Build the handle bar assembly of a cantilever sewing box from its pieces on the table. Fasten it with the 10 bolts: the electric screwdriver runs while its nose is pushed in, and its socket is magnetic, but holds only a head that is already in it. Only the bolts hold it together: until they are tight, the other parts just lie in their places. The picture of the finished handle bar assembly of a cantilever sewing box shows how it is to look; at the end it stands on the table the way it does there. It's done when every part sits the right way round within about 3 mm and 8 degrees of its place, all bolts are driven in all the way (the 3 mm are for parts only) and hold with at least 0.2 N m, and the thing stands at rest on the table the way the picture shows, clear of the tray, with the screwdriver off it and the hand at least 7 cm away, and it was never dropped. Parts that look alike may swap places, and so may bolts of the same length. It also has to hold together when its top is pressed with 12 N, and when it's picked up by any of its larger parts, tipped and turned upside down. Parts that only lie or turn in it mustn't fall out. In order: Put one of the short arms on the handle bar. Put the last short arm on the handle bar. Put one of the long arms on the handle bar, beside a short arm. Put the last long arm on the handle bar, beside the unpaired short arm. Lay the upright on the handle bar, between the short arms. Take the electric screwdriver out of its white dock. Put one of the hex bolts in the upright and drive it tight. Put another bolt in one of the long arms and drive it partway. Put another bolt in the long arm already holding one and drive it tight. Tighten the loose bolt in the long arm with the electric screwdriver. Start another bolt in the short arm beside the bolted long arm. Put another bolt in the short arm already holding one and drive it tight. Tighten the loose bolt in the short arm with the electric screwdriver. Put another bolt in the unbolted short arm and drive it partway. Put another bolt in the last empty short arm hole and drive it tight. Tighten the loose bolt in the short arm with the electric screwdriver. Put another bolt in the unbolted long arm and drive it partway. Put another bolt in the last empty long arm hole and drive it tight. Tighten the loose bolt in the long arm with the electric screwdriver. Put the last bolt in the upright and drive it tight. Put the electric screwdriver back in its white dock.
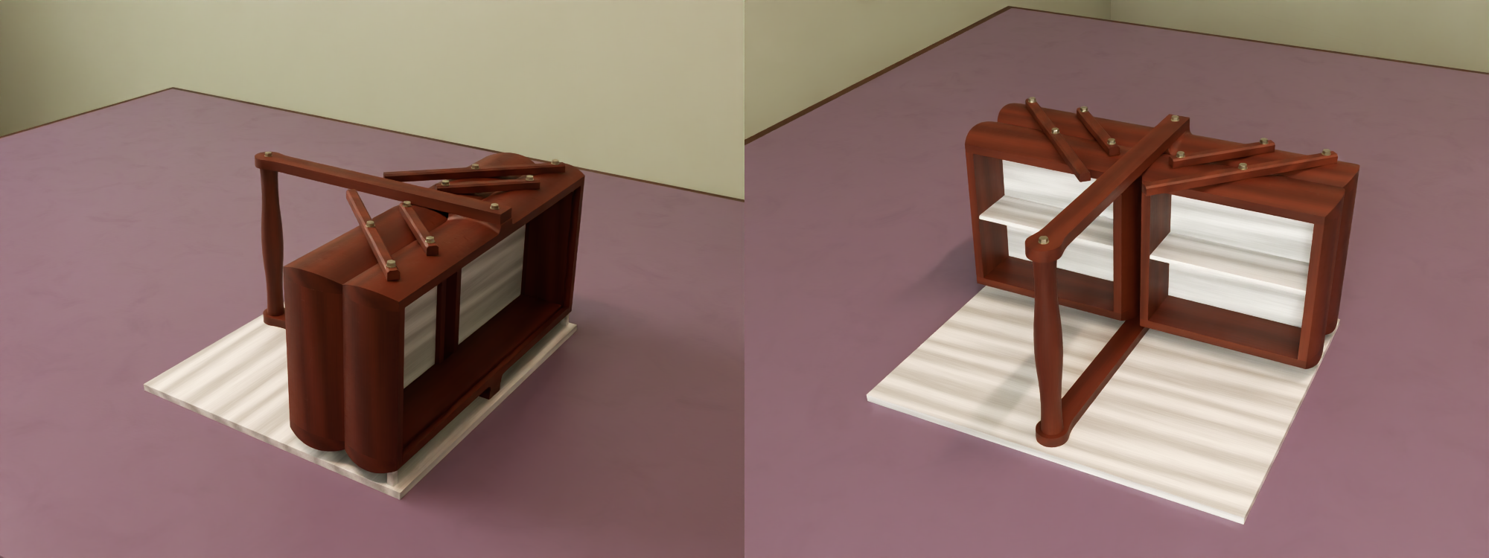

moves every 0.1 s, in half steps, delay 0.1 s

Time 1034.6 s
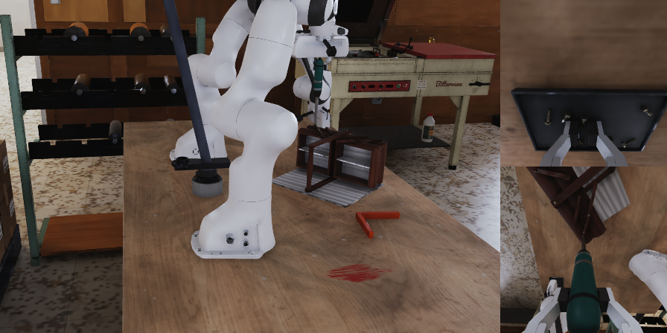C520 R563576711500600501406501466030e526513597 L582667820500600500478500598009e516533776

R502504499500548500500
R502504499500574500500
R502504500500570500500
R502504500500544500500
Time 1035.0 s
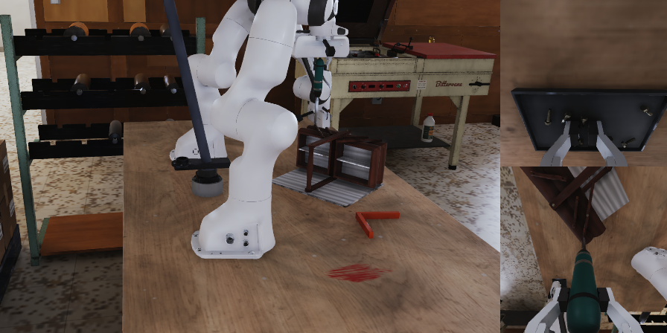C520 R564576711500600501403501478030e526513597 L582667820500600500478500598009e516533776

hold
hold
hold
hold
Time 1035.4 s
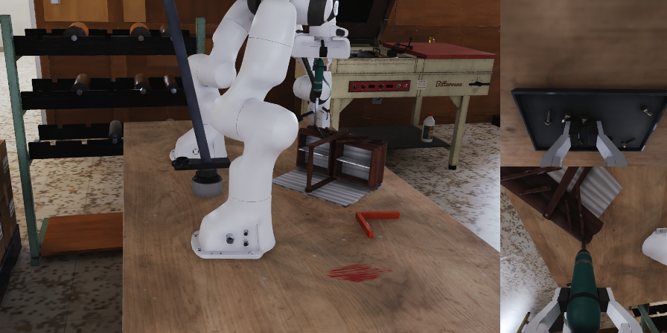C520 R564576711500600500400500504030e526513597 L582667820500600500478500598009e516533776

hold
hold
hold
hold
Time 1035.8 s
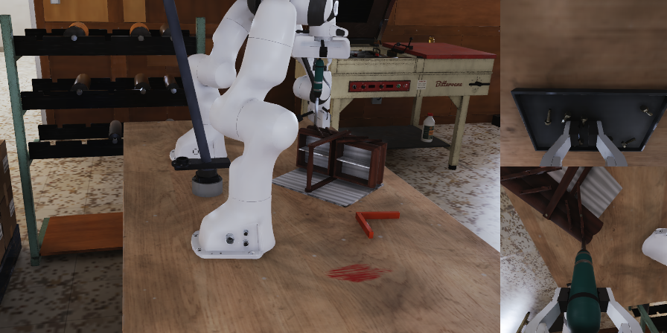C520 R564576711500600500400500504030e526513597 L582667820500600500478500598009e516533776

hold
hold
hold
hold
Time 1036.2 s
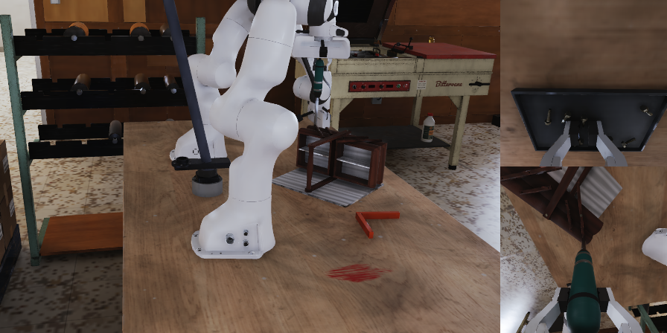C520 R564576711500600500400500504030e526513597 L582667820500600500478500598009e516533776

hold
hold
hold
hold
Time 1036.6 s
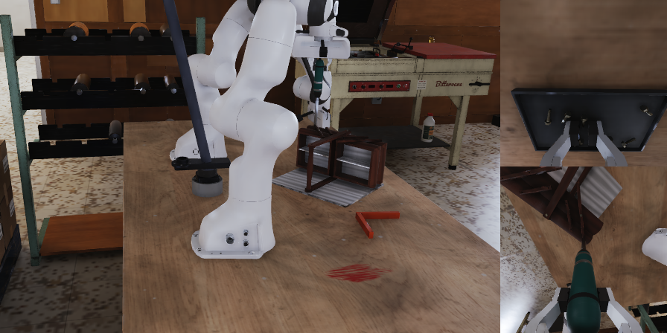C520 R564576711500600500400500504030e526513597 L582667820500600500478500598009e516533776

hold
hold
hold
hold
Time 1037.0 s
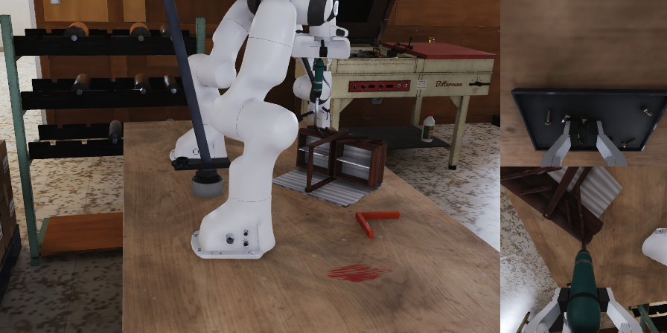C520 R564576711500600500400500504030e526513597 L582667820500600500478500598009e516533776

R500504500 L500500500500500500503
R500506500 L500500500500500500503
R502510500 L500500500500500500503
R502512500 L500500500500500500495
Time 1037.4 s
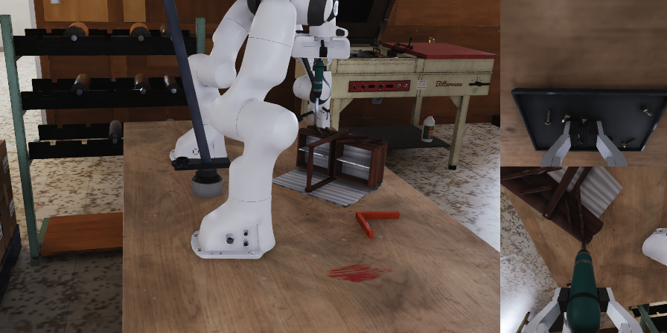C520 R564577711500600500400500504030e526513597 L582667820500600500478500598009e516533776

R502512499
R500512498
hold
hold
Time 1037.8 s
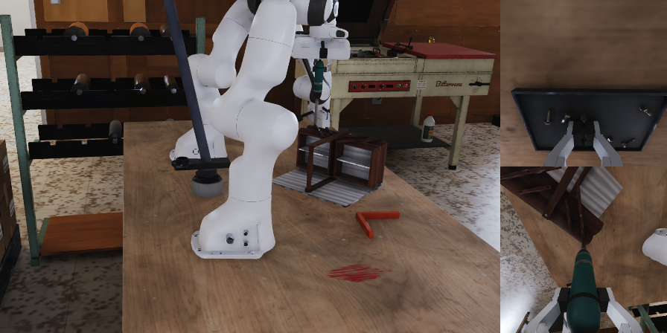C520 R564577711500600501400500504030e526513597 L582667820500600500478500598003e516533776

hold
R502510500
L498500500
R500512500 L496502499
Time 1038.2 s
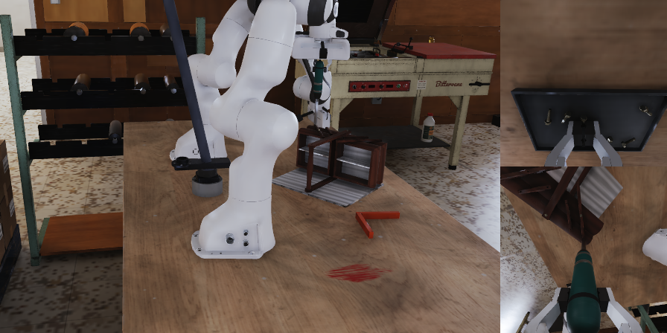C520 R564578711500600501400500504030e526513597 L582667820500600500478500598003e516533776

L494500499
L496500499
L498500500500500500495
hold
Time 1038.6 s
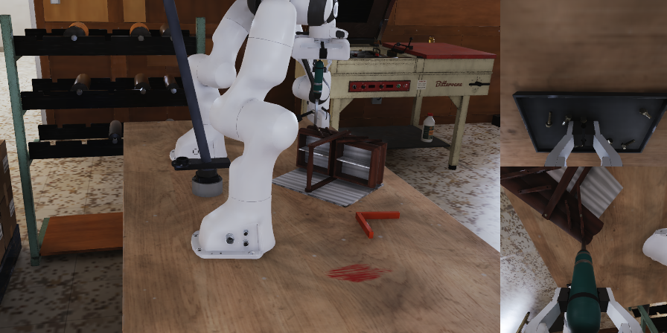C520 R564578711500600501400500504030e526513597 L581666820500600500478500598003e516532775

R502512500
hold
hold
hold
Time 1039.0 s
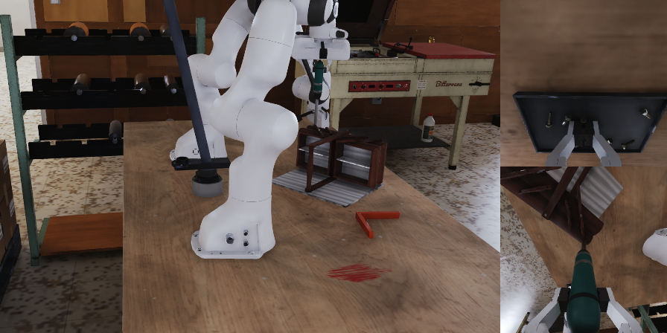C520 R564578711500600500400500504030e526514597 L581667820500600500478500598002e516532775

R500512498
hold
hold
R502512500
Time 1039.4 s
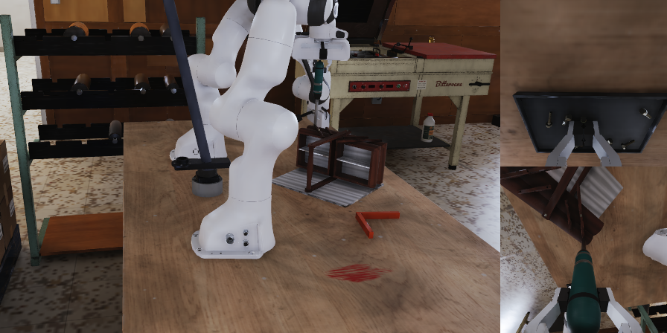C520 R564578711500600501400500504030e526513597 L581667820500600500479500598002e516532775

hold
hold
R500514500
hold
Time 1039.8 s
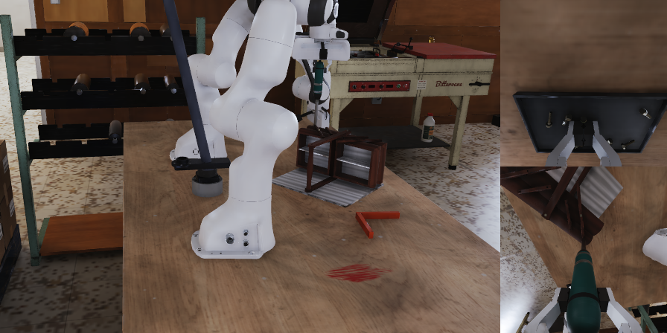C520 R564578711500600500400500504030e526514597 L581667820500600500479500598002e516532775

hold
hold
hold
hold
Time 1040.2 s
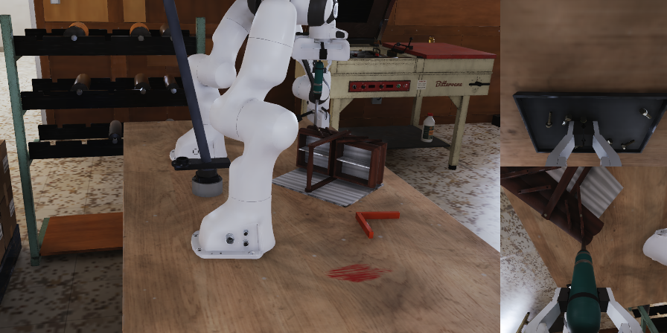C520 R564578711500600500400500504030e526514597 L581667820500600500479500598002e516532775

hold
hold
hold
hold
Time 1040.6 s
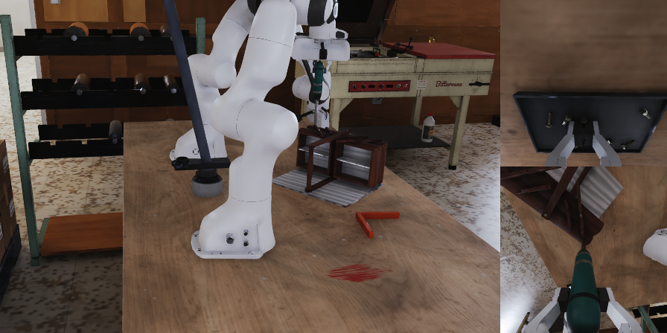C520 R564578711500600500400500504030e526514597 L581667820500600500479500598002e516532775

hold
hold
hold
hold
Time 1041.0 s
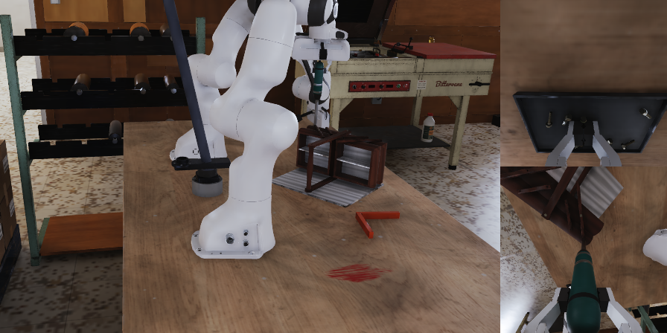C520 R564578711500600500400500504030e526514597 L581667820500600500479500598002e516532775

hold
hold
hold
hold
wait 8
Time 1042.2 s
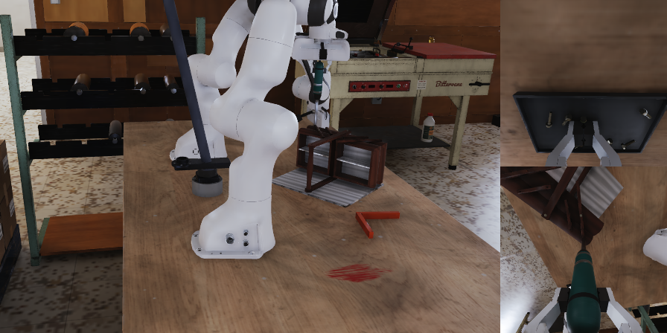C520 R564578711500600500400500504030e526514597 L581667820500600500479500598002e516532775

hold
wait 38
R502508499 L500498500
R502500499 L500488500
R502484499 L499472498
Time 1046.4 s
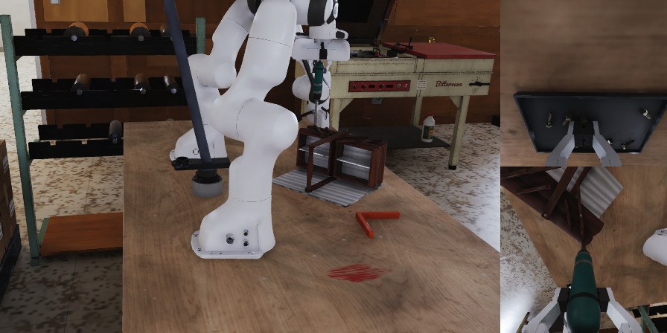C520 R564578711500600500400500504030e526514597 L581667820500600500479500598002e516532775

R504464499 L498454491
R509440496 L498446475494496500500
R518416492 L498446442485488502500
R528408486 L497452415476480506500
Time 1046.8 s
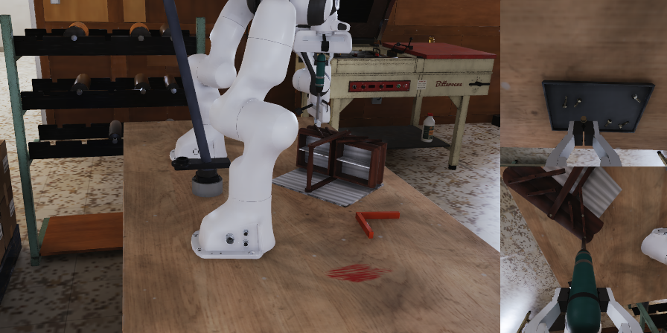C520 R565572711500600500400500504030e526513597 L581658818501600499477501597002e512526772

R535408482 L496454402469474509500
R533416484 L494452402460468513500
R528428486 L494452402457466516500
R521444491 L494454400456466518500
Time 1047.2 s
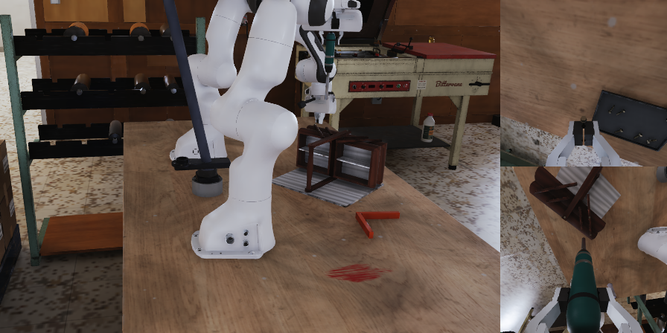C520 R572551707500600501400500504030e527513597 L579647796497596474456522587002e505519767

R512462493 L497456398458466520500
R505480495 L497458398457468522500
R502492499 L497458398456470526500
L494458400458472529500
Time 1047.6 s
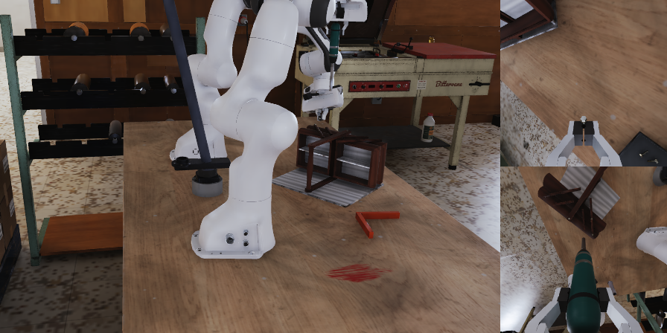C520 R574544706500600500400500504030e528514598 L578638775493584446432536564002e502515763

L494456402457474530500
L494454402457476530500
L494456400459478533500
L497454398458480535500
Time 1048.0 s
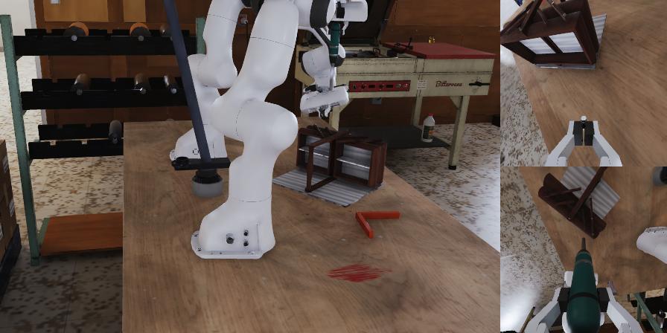C520 R574544706500600500400500504030e528514598 L577630757491566425416535541002e501514761

L496454400460482537500
L495452404459484539500
L496452402459486539500
L495458404462490536500
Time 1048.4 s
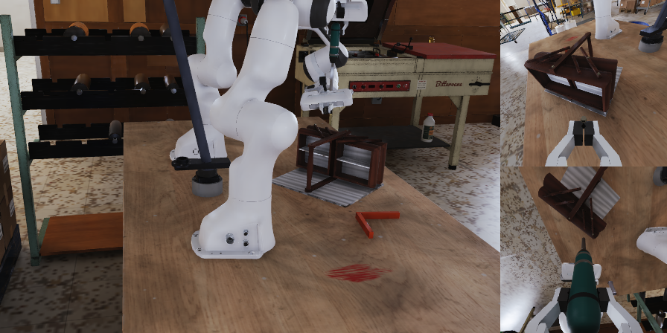C520 R574544706501600500400501504030e528514598 L576618733488536407403517519002e502514759

L494464402470494530500
L493478405478496521500
L494498416489498512500
L493514436
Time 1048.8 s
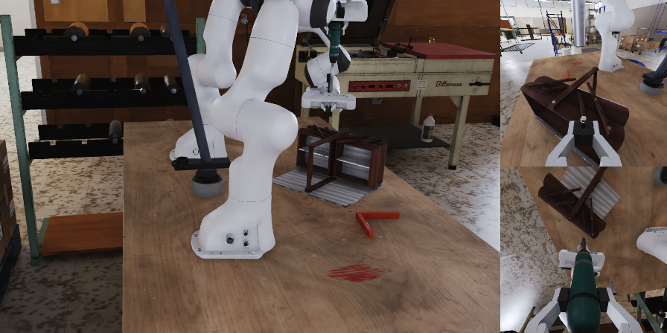C520 R574544706501600500400501504030e528514598 L575612715487516402401502513002e503514757

L494514457
L497510479
L498504491500500500500
L500502498
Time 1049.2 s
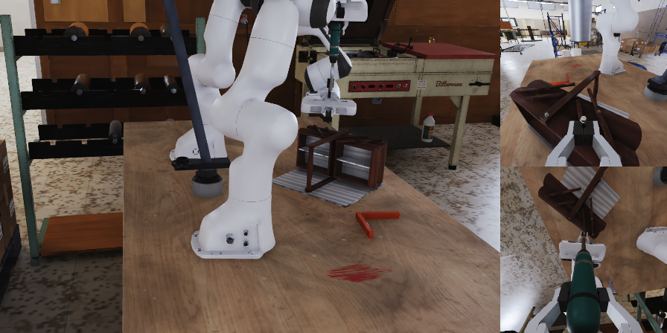C520 R574544706501600500400501504030e528514598 L574615705487514402401500513002e505515755

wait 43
R500500500
R500508500
R499520498
R499538498
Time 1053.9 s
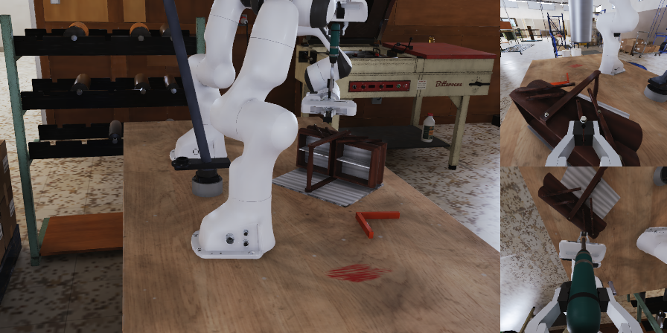C520 R574545706501600500400501504030e528514598 L574615705487514402401500513002e505515755

R499550498
R499554496
R499546496
R500532498
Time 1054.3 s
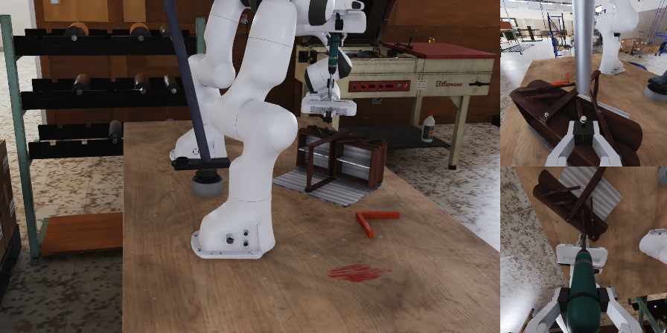C520 R574555705500600500400500504030e527513595 L574615705487514402401500513002e505515755

R500518498
R500506498
hold
hold
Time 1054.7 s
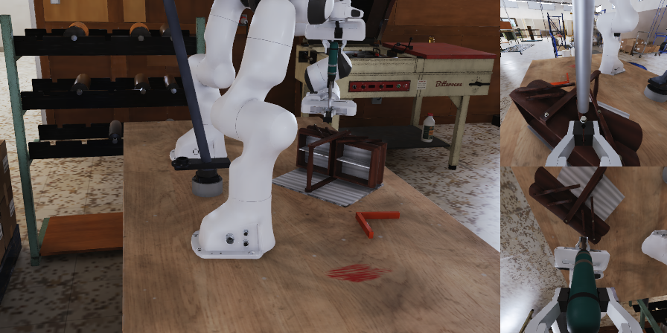C520 R574560705501600501400501504030e526512594 L574615705487514402401500513002e505515755

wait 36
R500502500500508500500
R500508500500524500500
R498512501500534500500
R498510501500536500500 L500498500
